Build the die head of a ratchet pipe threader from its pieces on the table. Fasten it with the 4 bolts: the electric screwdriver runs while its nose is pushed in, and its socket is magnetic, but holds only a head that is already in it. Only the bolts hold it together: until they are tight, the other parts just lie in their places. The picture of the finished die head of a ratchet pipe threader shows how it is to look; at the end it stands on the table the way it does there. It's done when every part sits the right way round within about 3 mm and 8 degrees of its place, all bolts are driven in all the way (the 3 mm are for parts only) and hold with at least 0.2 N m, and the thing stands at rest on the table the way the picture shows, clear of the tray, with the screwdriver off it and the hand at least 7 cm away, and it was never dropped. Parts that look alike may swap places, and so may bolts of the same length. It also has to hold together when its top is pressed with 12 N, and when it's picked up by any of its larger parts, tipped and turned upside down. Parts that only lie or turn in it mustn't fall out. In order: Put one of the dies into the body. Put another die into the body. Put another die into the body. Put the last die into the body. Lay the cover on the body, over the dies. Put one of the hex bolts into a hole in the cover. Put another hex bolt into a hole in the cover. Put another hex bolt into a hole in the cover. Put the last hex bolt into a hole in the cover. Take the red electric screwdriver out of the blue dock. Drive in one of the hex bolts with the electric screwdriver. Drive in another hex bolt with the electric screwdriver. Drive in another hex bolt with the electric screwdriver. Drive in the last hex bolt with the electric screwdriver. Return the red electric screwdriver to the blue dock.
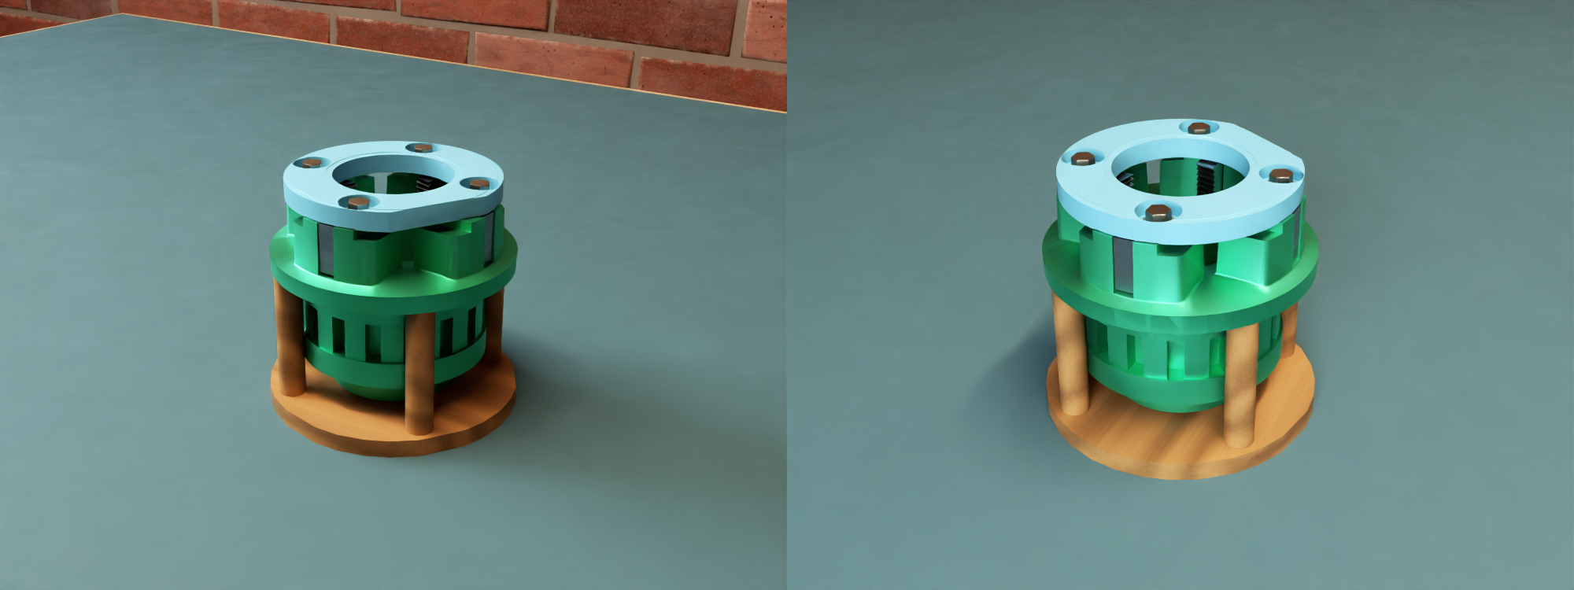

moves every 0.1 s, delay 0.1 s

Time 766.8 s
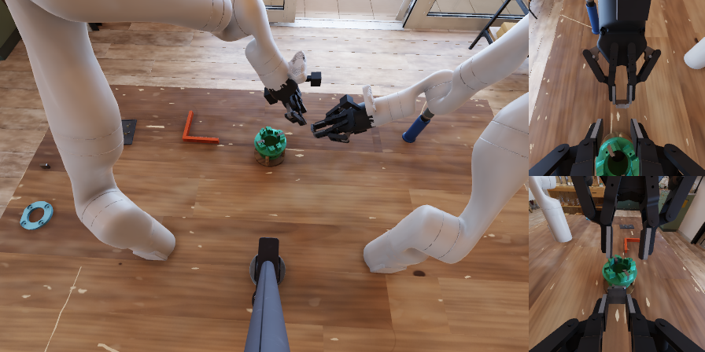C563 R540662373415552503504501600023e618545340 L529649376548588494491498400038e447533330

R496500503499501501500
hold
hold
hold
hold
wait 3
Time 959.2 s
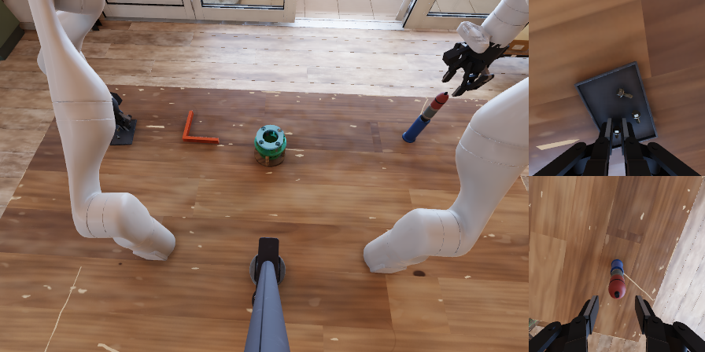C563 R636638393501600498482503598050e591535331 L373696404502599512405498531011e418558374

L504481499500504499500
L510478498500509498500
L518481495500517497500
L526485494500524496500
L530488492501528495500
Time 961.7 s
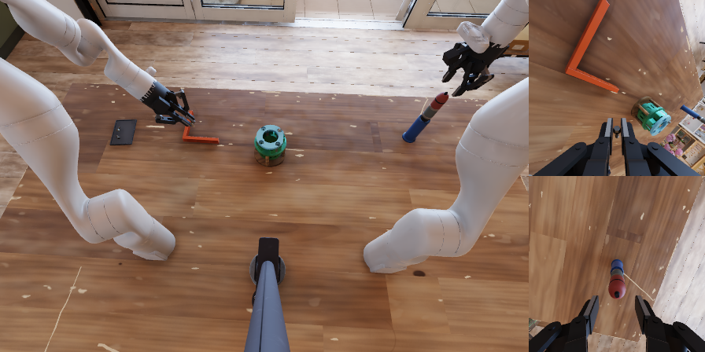C563 R636638393501600498482503598050e591535331 L442667385561579491574448543011e397539345

L531491493517523489500
L530491493517522489500
L529491493517521489500
L529491493517520489500
L528491493518519489500
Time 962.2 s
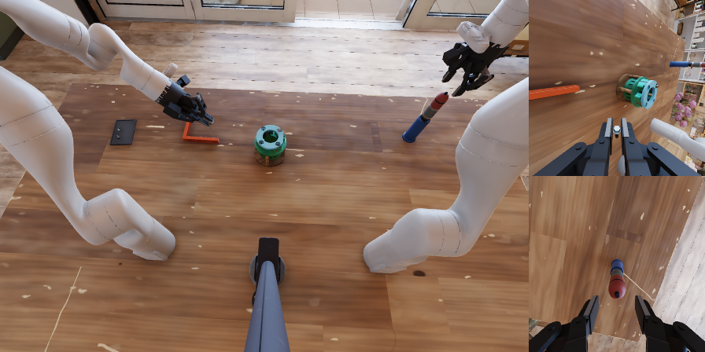C563 R636638393501600498482503598050e591535331 L458662382570570486569428492011e390542346

L529491492519519489500e480513507
L530492492520519488500e470520509
L531494491521520487500e466527514
L531498492522519487500e463535519
L532501493523518487500
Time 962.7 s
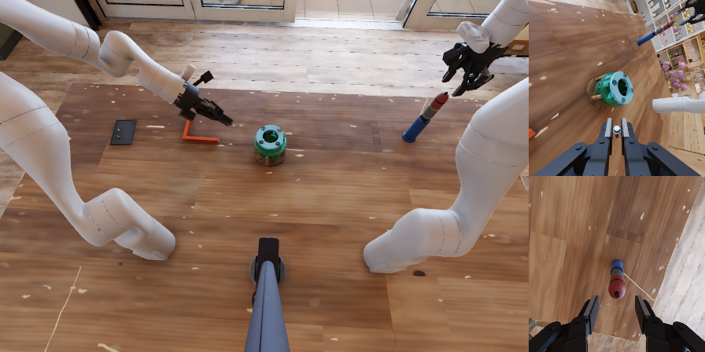C563 R636638393501600498482503598050e591535331 L475658378578559482542428444011e378550351

L533503493523517486500
L533504492523516486500
L532504492524516486500
L531503492525515486500
L531504492525514486500
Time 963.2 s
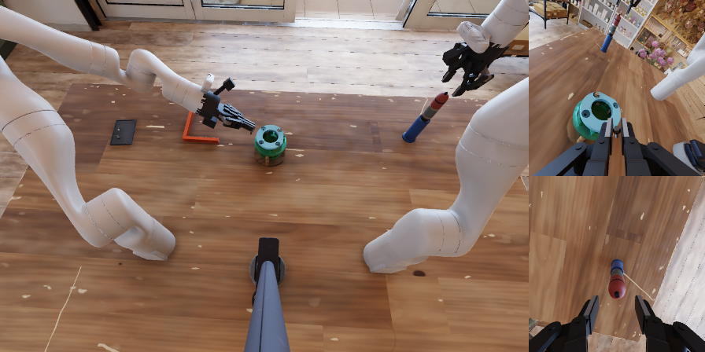C563 R636638393501600498482503598050e591535331 L492659375585547478502455411011e365573365

L531505492524512487500
L528507492521510488500
L522510494516508491500
L516514495510505494500
L510515497505502498500
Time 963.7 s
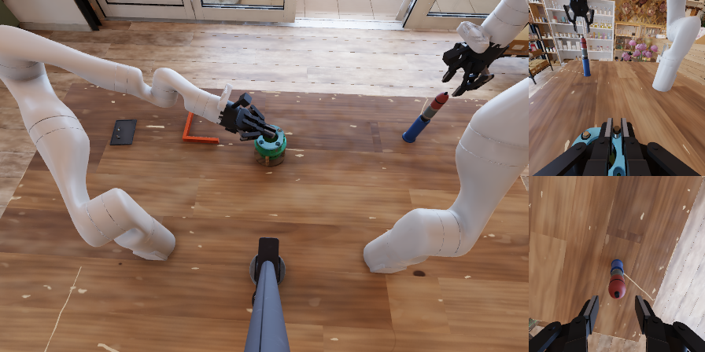C563 R636638393501600498482503598050e591535331 L508662371590536476476496403011e364600378

L506513498
L503509499500500500500
hold
hold
L500500500
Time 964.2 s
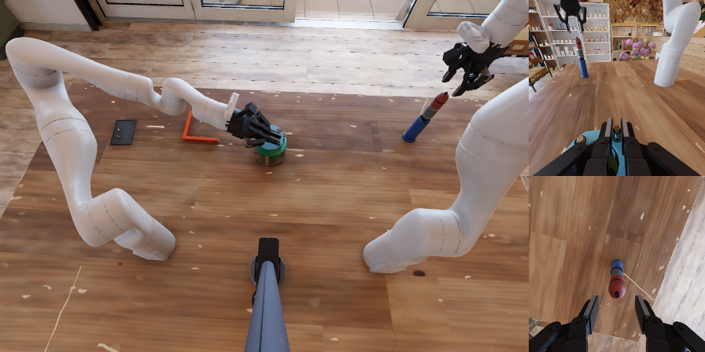C563 R636638393501600498482503598050e591535331 L511667370591535476474501403011e365609382

hold
hold
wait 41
L500501500
L500502500
L501504499
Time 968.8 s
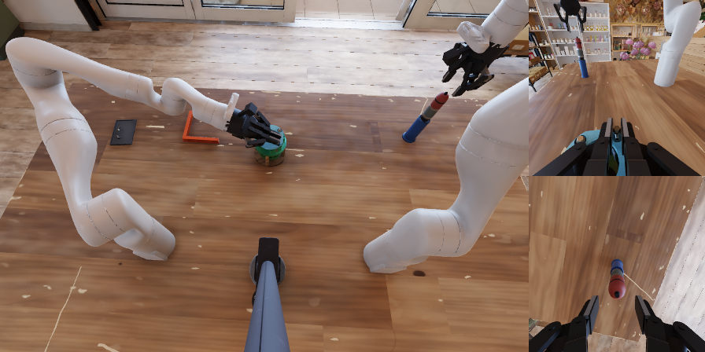C563 R636638393501600498482503598050e591535331 L511667370590535476474501403011e365608382

L501504499
L500503499
L500503500
L500503500
hold
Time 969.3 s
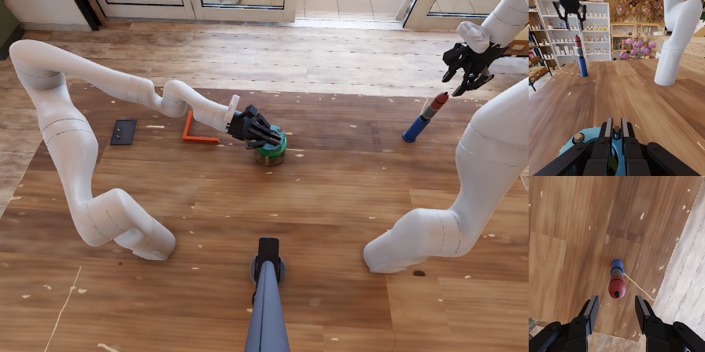C563 R636638393501600498482503598050e591535331 L511669370591535476474500403011e365610383

L500501500
hold
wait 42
L500502500
L500503499
hold
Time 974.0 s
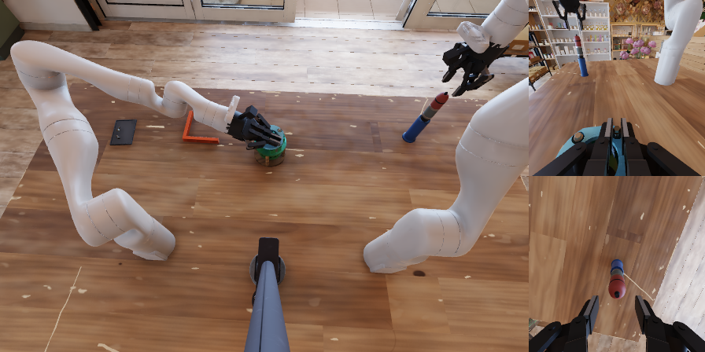C563 R636638393501600498482503598050e591535331 L511670370590535476474501403011e365611383

L500501500500500500514
L500501500500500500506
hold
hold
hold
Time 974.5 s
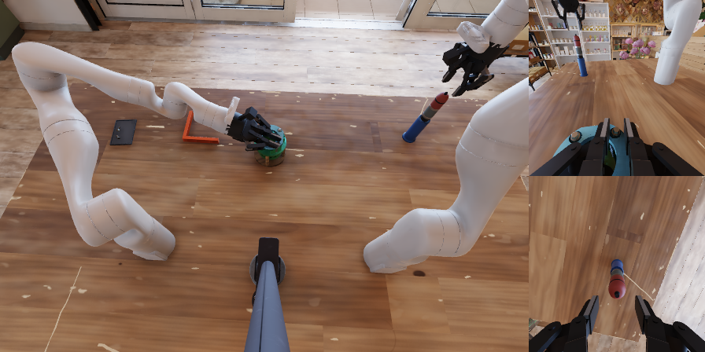C563 R636638393501600498482503598050e591535331 L511670369591535476474501403024e365612383

hold
hold
hold
hold
hold
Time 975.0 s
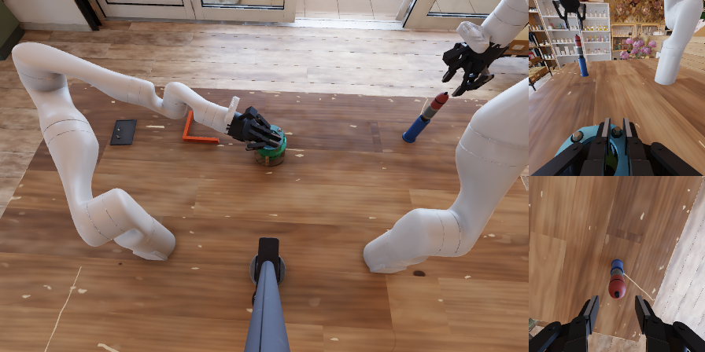C563 R636638393501600498482503598050e591535331 L511670370591535476475501403017e365612383

hold
hold
hold
hold
hold
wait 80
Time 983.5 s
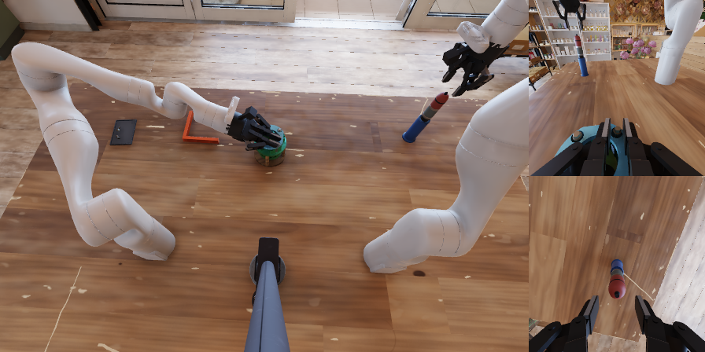C563 R636638393501600498482503598050e591535331 L511670370591535476475501403017e365612383

hold
L500500500
L499497500
L497493500
L490486502
L483482505500500501500
L473484507502500503500
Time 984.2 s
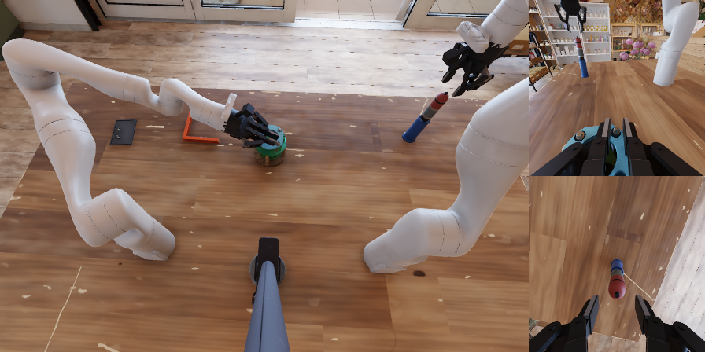C563 R636638393501600498482503598050e591535331 L508666370591535477475501403017e364609381

L464489507504501505500
L455498508506502508500
L451504508507502510500
L449508508508503512500e495452466
L448511507509503514500
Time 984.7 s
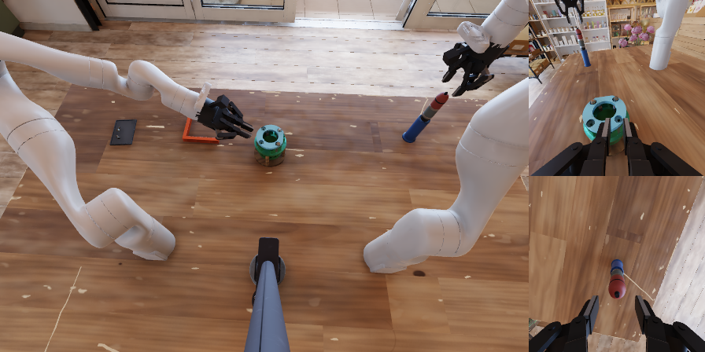C563 R636638393501600498482503598050e591535331 L486664374585549479473507404017e355588366

L447511508509503514500
L447511509509504514500
L446510509509504515500
L446511507508504515500
L446511507508505515500
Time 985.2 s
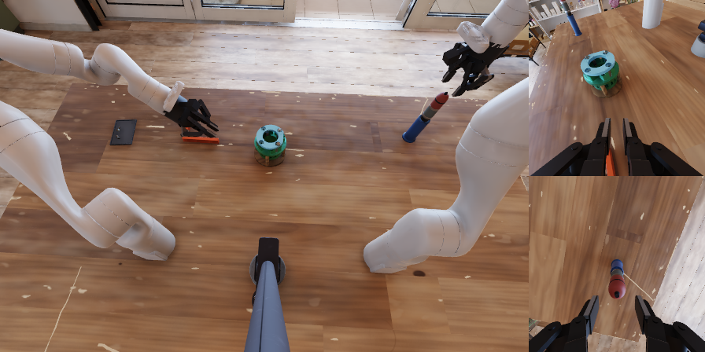C563 R636638393501600498482503598050e591535331 L458669379568572485464515408017e355567349

L446511507508505515500
L446510507507505515500
L447510506507505515500
L446510507507505515500
L446510507507505515500e514482488
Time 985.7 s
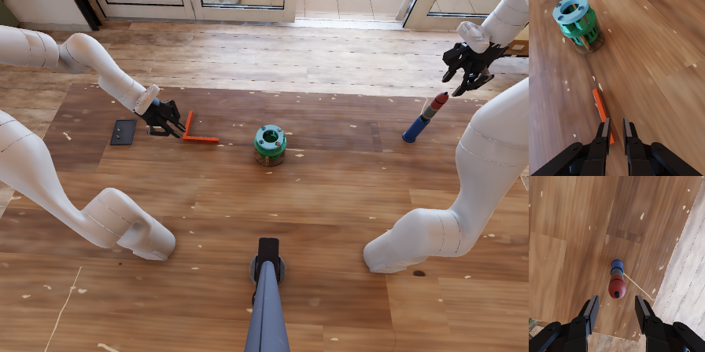C563 R636638393501600498482503598050e591535331 L430674382547588491452517414017e358555337

L446509508506506515500
L447509508506506516500
L446509509506506516500
L446509510506506516500
L446508510505506516500
